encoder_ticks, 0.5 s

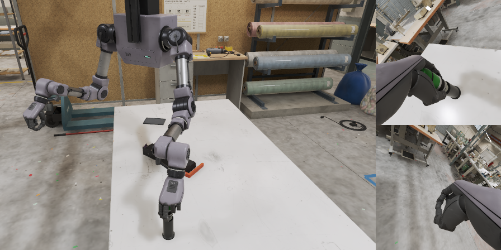R joints 5 13 111 11 -79 5, 500 -330 208, 0 0 -100, 100 0 0, 0, tips 16 41 108, 21 50 109, 5 44 70, -11 40 62, -27 38 56. L joints 29 20 57 18 -56 -1, 604 471 119, -8 -1 -100, -98 -17 8, 28, tips 15 -26 124, 23 -70 125, 5 -69 125, -12 -41 58, -27 -38 53. Torso joints 563. Base. Camera 1213 836 831, -81 -39 -45, -44 90 2
2108,2197,3308,2179,1155,2100,0,16,41,108,21,50,109,5,44,70,-11,40,62,-27,38,56,2383,2278,2702,2252,1412,2033,28,15,-26,124,23,-70,125,5,-69,125,-12,-41,58,-27,-38,53,563,0,0,2048

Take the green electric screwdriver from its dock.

2108,2196,3308,2178,1155,2100,0,16,42,107,21,49,108,5,44,70,-12,40,62,-27,38,56,2380,2283,2717,2254,1399,2035,14,19,-57,112,20,-50,120,5,-51,118,-12,-43,56,-27,-40,51,563,0,0,2048
